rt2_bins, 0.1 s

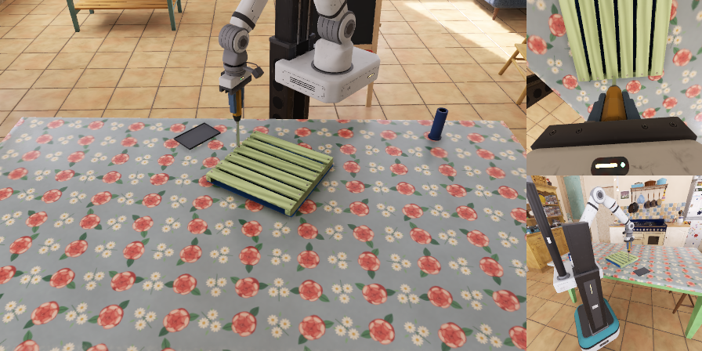R 61 -513 962, -1 0 -100, 22 -98 0, 29. Base. Camera 957 -1316 1672, -54 55 -64, 72 69 0

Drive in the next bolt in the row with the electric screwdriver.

0 128 128 128 128 128 128 235 128 128 128
